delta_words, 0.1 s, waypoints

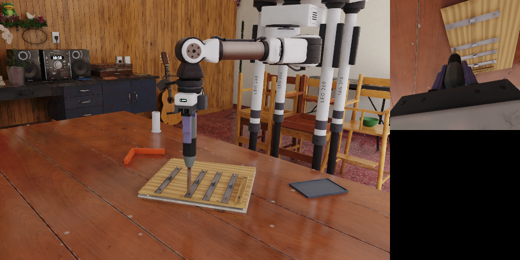R -10 247 828, 1 100 -1, 27 1 96, 34. Base. Camera 439, 0 27 96, 100 -2 0

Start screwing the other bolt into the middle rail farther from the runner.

R up 6 away 1 tipaway 1 close 34 B500500500
